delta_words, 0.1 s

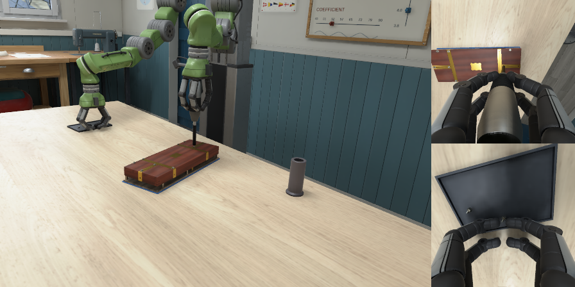R -464 421 1361, 3 100 -4, 80 0 60, 8, tips 18 -12 130, 18 12 130, -18 12 130, -18 -12 130. L -51 246 1077, -3 100 0, 55 1 83, 11, tips 19 13 144, 18 -14 145, -18 -12 144, -18 12 144. Base. Camera 423, 1 32 95, 100 -5 0

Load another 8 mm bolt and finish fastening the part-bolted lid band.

R right 0 close 8t500505500i500495500m500495500r500505500 L up 1 close 11t497483492i508527485m509522489r508476486 B500500500
